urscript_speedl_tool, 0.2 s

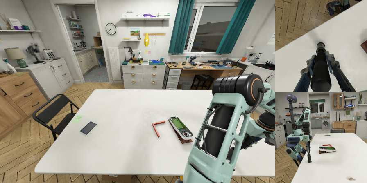R 625 569 290, 0 100 1, -97 0 25, 30. Base. Head 1 33. Camera 725, 0 54 84, 100 0 0

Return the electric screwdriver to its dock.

speedl(in_tool([0.000, 0.000, 0.078, 0.00, 0.00, 0.00]), a=5)
rq_move(227)
set_base([0.000, 0.000, 0.00])
set_head([0.00, 0.00])
